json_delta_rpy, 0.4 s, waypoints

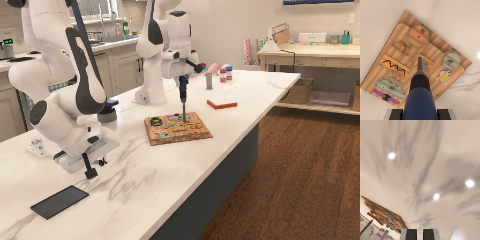R 442 -485 84, 14 59 -80, -74 -48 -48, 6. L 480 -9 239, 2 -1 -100, -21 -98 1, 34. Camera 1167 -1151 567, -50 80 -35, 86 51 -6

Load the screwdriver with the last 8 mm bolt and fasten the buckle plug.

{"right": {"position": {"x": -14.6, "y": -94.7, "z": -10.9}, "rotation": {"roll": -19.7, "pitch": -2.2, "yaw": 18.3}, "grip": 0.10}, "left": {"position": {"x": -0.3, "y": 1.4, "z": -9.0}, "grip": 0.31}}
